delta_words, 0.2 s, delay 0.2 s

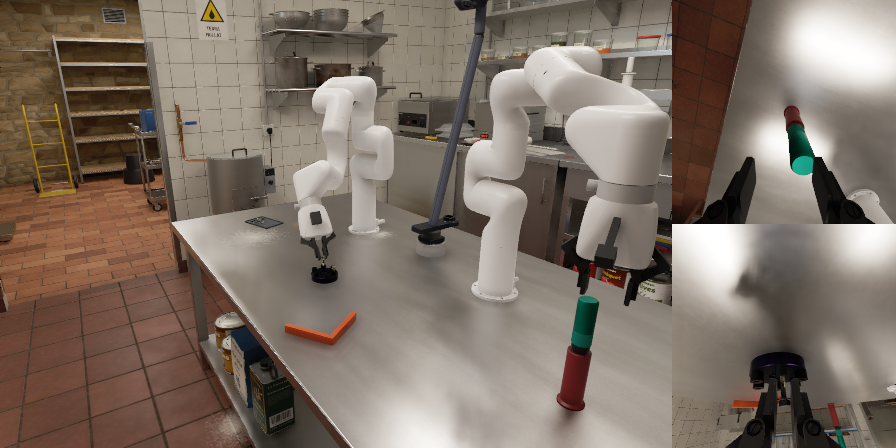R -57 518 1308, 22 80 -56, 96 -8 26, 13. L 443 330 660, 0 100 0, -78 0 63, 56. Camera 584, -1 31 95, 100 2 0

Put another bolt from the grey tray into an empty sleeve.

R left 1 down 4 close 13 L right 0
